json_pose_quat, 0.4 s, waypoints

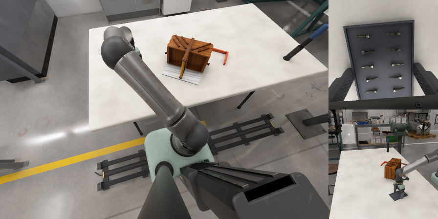R 643 169 12, 0 0 -100, -27 96 0, 96. Base. Camera -10 134 622, 39 -11 -91, -28 -96 0
{"arm": {"position": [0.643, 0.169, 0.012], "rotation": [0.001, 0.137, -0.991, -0.002], "gripper": 0.096}, "base": [0.000, 0.000, 0.000]}

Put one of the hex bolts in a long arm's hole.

{"arm": {"position": [0.642, 0.169, 0.011], "rotation": [0.001, 0.137, -0.991, -0.001], "gripper": 0.110}}
